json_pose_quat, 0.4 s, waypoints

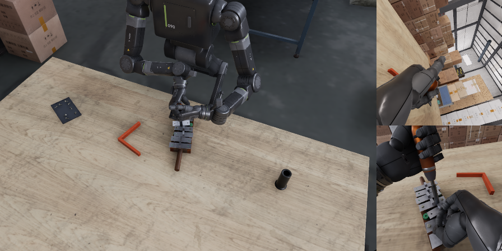R 344 153 48, 27 62 -74, 92 -39 1, 0, tips 19 40 106, 19 50 107, 7 45 64, -11 42 58, -22 42 52. L 418 109 217, -19 -93 32, -96 24 12, 0, tips 67 -95 79, 22 -32 70, 5 -30 61, -11 -29 59, -29 -50 72. Base. Camera 1167 517 1083, -58 -25 -77, -40 91 1
{"right": {"position": [0.344, 0.153, 0.048], "rotation": [0.196, -0.775, -0.518, -0.304], "gripper": 0.000, "thumb": [0.019, 0.040, 0.106], "index": [0.019, 0.050, 0.107], "middle": [0.007, 0.045, 0.064], "ring": [-0.011, 0.042, 0.058], "little": [-0.022, 0.042, 0.052]}, "left": {"position": [0.418, 0.109, 0.217], "rotation": [0.660, 0.395, -0.429, 0.473], "gripper": 0.000, "thumb": [0.067, -0.095, 0.079], "index": [0.022, -0.032, 0.070], "middle": [0.005, -0.030, 0.061], "ring": [-0.011, -0.029, 0.059], "little": [-0.029, -0.050, 0.072]}, "base": [0.000, 0.000, 0.000]}

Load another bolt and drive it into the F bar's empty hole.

{"right": {"position": [0.328, 0.144, 0.054], "rotation": [0.195, -0.776, -0.519, -0.302], "thumb": [0.018, 0.043, 0.104], "index": [0.020, 0.048, 0.106], "little": [-0.021, 0.041, 0.053]}, "left": {"position": [0.422, 0.107, 0.227], "rotation": [0.660, 0.394, -0.430, 0.474], "thumb": [0.064, -0.096, 0.080], "index": [0.022, -0.035, 0.064], "middle": [0.005, -0.033, 0.058], "ring": [-0.011, -0.031, 0.056]}}
